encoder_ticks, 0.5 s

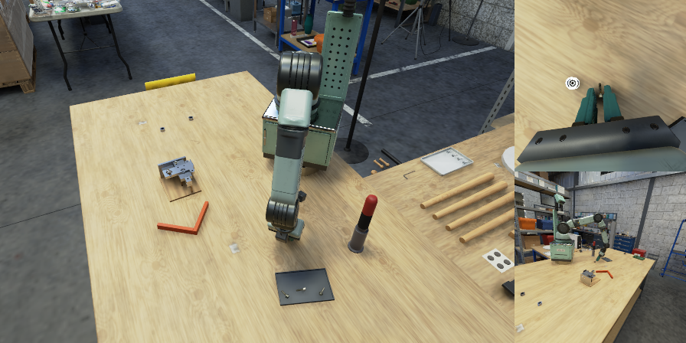R joints -11 63 -1 97 9 45 6, 394 60 21, -41 2 -91, 8 100 -1, 16. Camera 1030 166 841, -71 -24 -66, -32 95 1
1925,2760,2034,3150,2156,2556,2122,16

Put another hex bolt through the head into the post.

1965,2900,2052,2901,2160,2906,2130,16
